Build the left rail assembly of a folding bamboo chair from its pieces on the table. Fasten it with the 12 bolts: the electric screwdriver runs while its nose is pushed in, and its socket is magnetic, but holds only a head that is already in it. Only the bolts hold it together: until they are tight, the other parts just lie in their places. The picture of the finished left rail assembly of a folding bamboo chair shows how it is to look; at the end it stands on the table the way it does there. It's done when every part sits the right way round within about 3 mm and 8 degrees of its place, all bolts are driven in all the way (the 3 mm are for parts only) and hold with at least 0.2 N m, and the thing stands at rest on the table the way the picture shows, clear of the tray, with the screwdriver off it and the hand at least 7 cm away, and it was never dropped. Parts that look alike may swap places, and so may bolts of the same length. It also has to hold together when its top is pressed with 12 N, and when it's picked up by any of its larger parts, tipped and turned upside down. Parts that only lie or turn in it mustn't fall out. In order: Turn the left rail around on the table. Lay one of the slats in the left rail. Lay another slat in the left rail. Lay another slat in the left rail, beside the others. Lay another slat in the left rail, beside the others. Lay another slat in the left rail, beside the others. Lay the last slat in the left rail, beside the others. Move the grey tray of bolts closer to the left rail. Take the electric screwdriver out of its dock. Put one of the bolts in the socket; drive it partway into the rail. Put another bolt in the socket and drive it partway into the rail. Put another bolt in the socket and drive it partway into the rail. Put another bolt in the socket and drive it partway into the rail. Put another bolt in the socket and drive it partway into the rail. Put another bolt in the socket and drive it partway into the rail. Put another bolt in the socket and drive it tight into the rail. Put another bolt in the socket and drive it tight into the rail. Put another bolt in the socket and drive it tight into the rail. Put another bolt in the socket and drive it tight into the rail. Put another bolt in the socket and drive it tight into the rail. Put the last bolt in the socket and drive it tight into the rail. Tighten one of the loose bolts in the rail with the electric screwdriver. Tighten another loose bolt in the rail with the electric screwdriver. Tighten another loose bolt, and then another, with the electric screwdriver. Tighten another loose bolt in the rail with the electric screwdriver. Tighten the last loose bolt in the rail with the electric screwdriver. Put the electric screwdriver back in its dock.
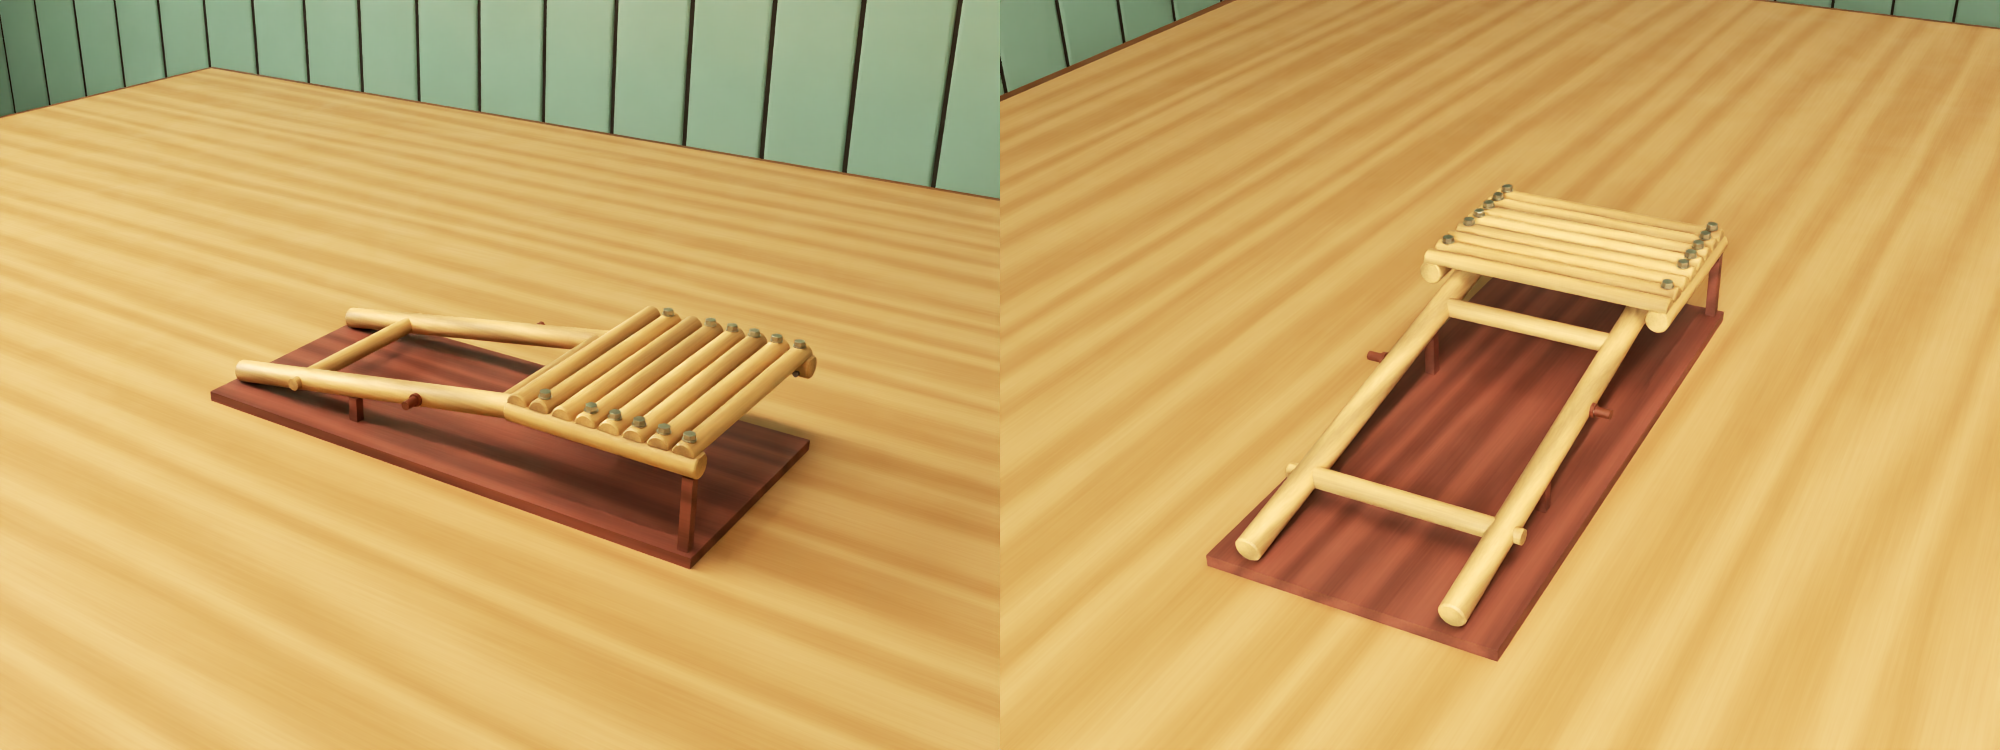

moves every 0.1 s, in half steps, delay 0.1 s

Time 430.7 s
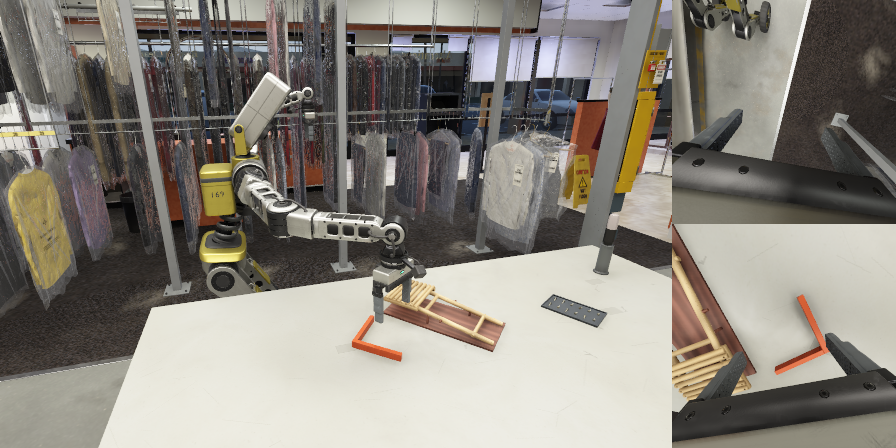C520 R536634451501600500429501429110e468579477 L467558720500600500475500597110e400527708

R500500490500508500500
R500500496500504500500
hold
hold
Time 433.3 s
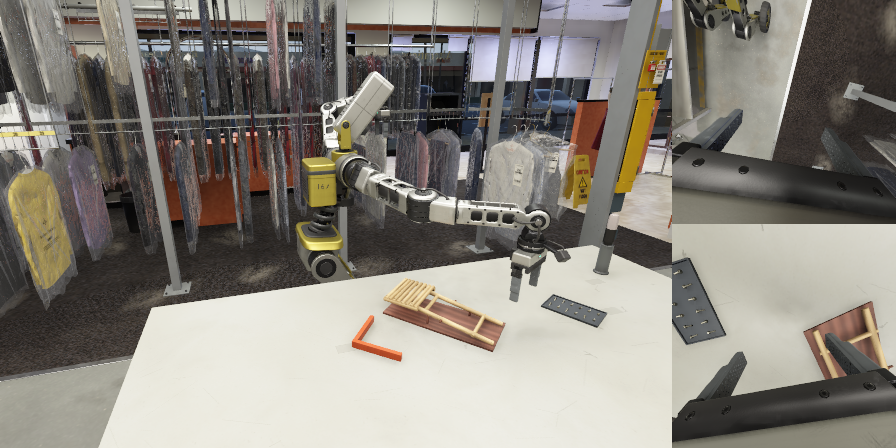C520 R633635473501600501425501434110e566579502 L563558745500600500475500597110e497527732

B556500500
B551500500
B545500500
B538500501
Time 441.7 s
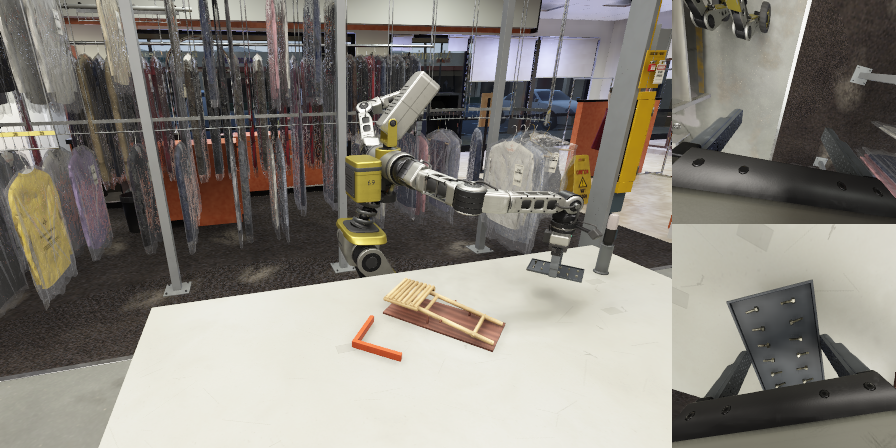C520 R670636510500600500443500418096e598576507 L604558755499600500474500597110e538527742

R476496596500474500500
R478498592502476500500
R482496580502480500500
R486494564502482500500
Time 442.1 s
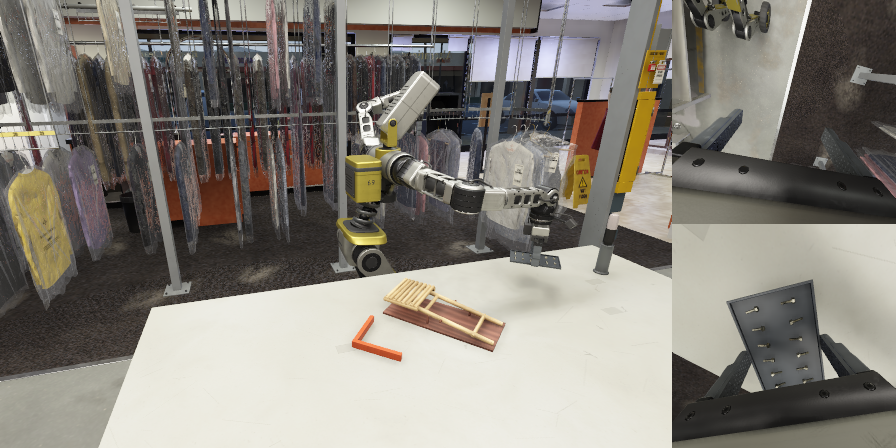C520 R664637533500600500462500408096e597576507 L604558755499600500474500597110e538527742

R490492544500488500500
R494492528500492500500
hold
hold
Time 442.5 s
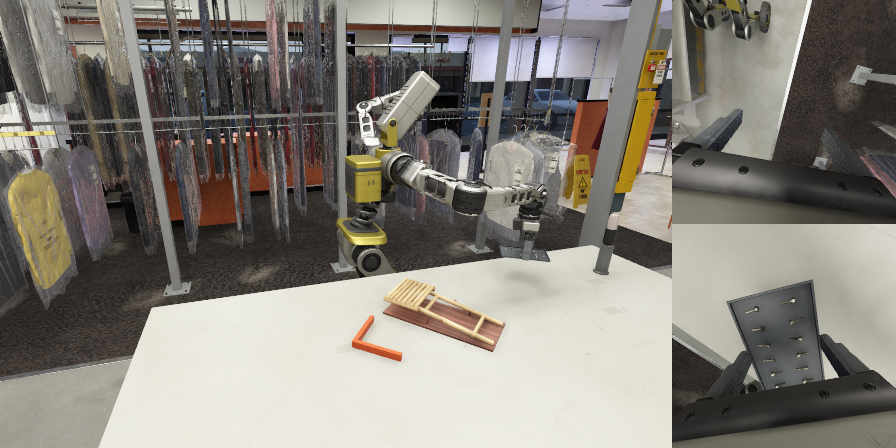C520 R662636541500600500469500405096e598577507 L604558755500600500474500597110e538527742

R500494500
hold
hold
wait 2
B493500500
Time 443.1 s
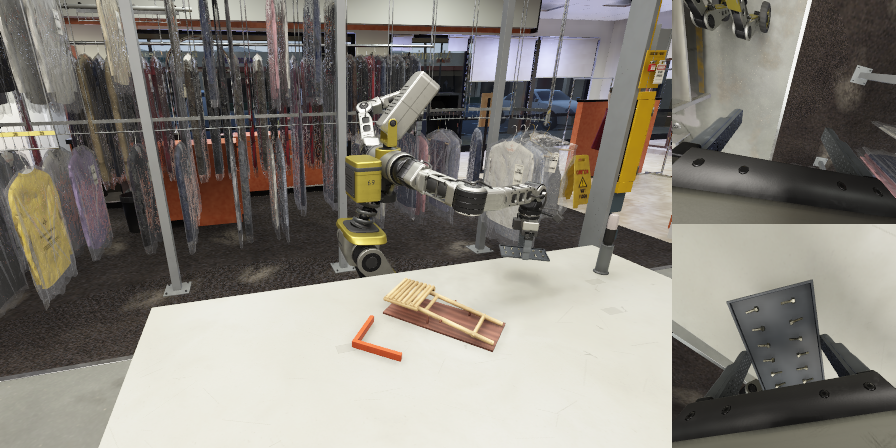C520 R662636542500600501470501405096e598577507 L604558755500600500474500597110e538527742

B480500500
B465500501
R496490500 L492496500 B453500501
R498492502 L494498502 B446500501
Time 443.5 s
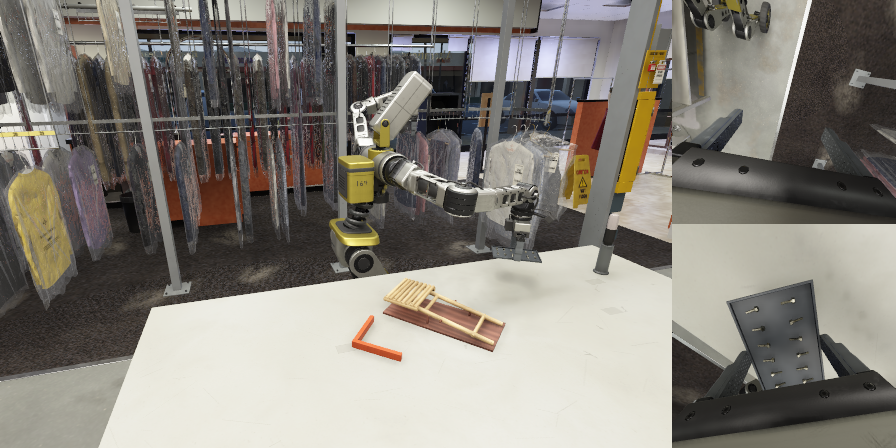C520 R651636539500600501470500405096e590577505 L594558753499600500474500597110e530527740

B443500501
B445500502
B452500501
L500502500 B463500501
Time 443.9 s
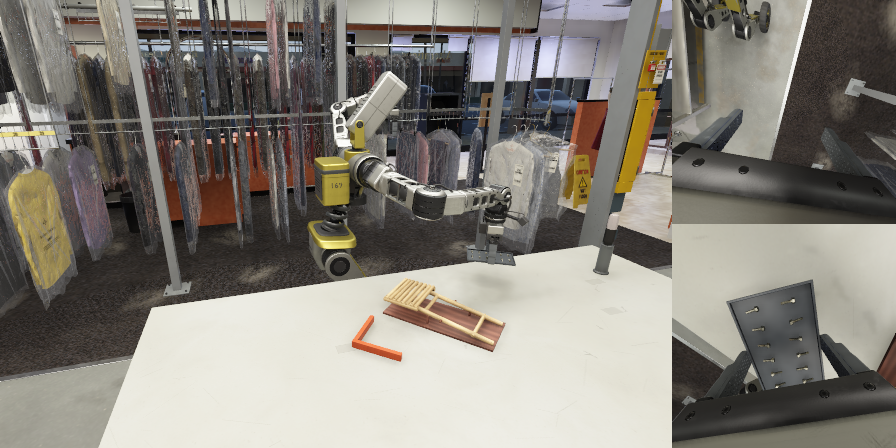C520 R627636534500600501470501405096e567577500 L569557747500600500474500597110e505527734

R502494500 B476500501
L504502502
R500494500
R502496500
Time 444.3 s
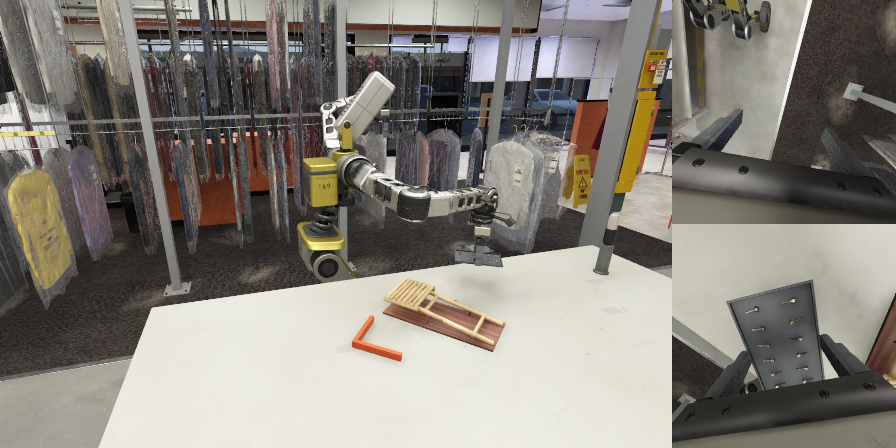C520 R619636532500600501470501405096e556577497 L561558745500600500474500596110e494527731

L500500500
hold
hold
hold
hold
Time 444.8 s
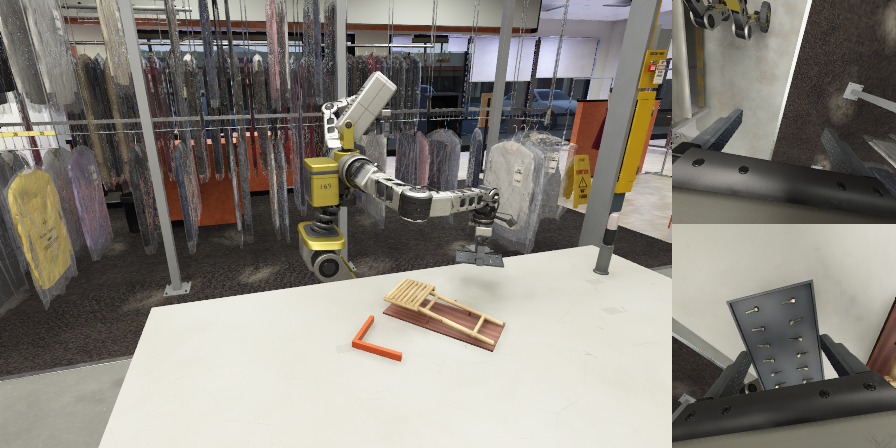C520 R620636532500600501470501405096e556577497 L561558745500600500474500596110e494527731

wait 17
R500496500
R498506500
R498518500
R498534500
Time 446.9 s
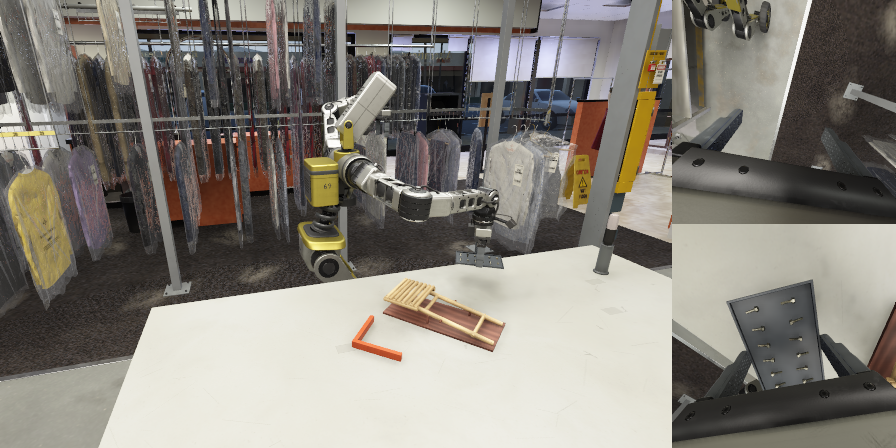C520 R619639532500600501470501405096e556577497 L561558745500600500474500596110e494527731

R498546500
R496552500
R496550500
R498540498
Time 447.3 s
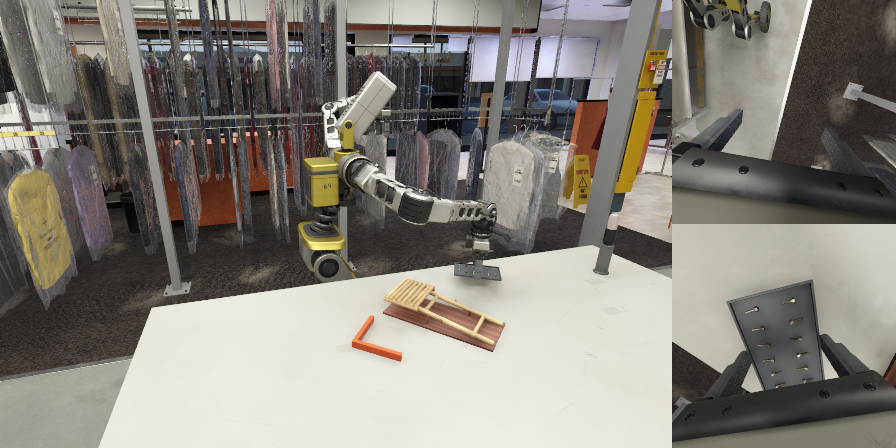C520 R619652531500600501470501405096e557580497 L561558745500600500474500596110e494527731

R500526500
R500512502
R498502500
hold
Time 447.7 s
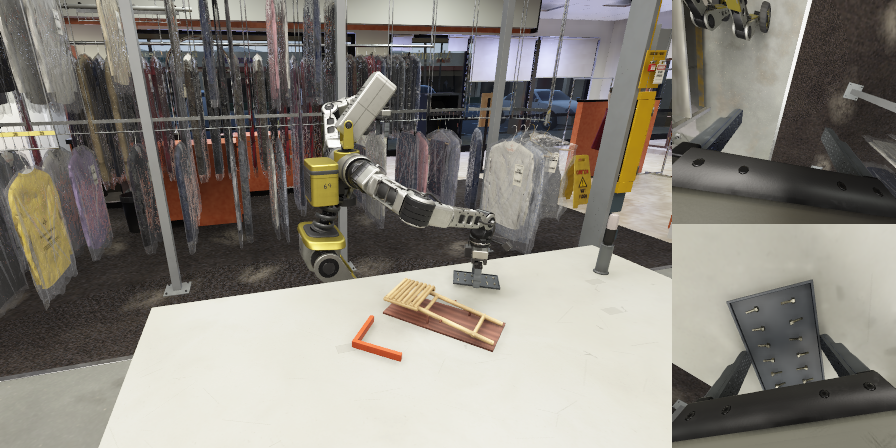C520 R619656531500600501470501405096e558582498 L561558745500600500474500596110e494527731

hold
R500494502
hold
R500494500
R500494500
R500498500
R500500502
